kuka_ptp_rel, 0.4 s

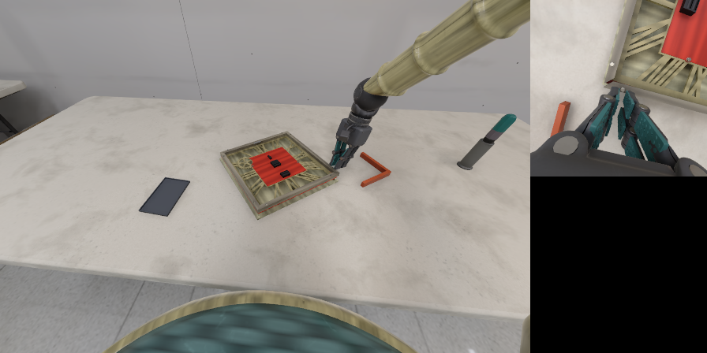R joints 149 13 10 110 -12 -46 67, 681 -191 816, -9 13 -99, 81 58 0, 10. Torso joints 407. Base. Head 6 44. Camera 131 8 1259, 71 8 -70, 11 -99 0

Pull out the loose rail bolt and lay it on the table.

PTP_REL {A1 -0.16, A2 -0.01, A3 -0.05, A4 0.01, A5 -0.02, A6 0.18, A7 -0.04}
